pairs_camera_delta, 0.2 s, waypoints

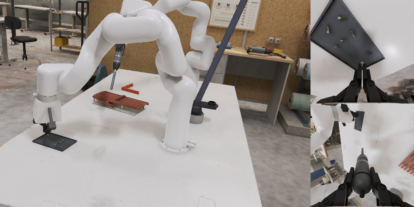R -168 -263 1350, -15 93 -34, 2 35 94, 35. L -445 102 1161, -21 83 51, -86 9 -50, 2. Camera 593, 10 -93 -35

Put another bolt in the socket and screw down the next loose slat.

R: position x=+0 y=-1 z=+0 rotation rx=-0.2 ry=+0.0 rz=+0.0 grip=-15 | L: position x=+3 y=-10 z=-3 rotation rx=-2.2 ry=+6.0 rz=+1.9 grip=-1
